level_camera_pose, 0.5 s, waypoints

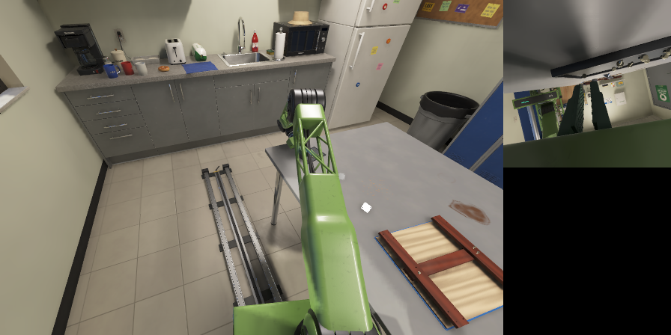R 314 723 890, 44 45 -78, 87 0 49, 13. Base. Head -5 42. Camera 748, 0 67 74, 100 0 0
R578681473544545422587500549013 B500500500 E500500

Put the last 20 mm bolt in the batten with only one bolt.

R579683472541545421589501546009 E501500
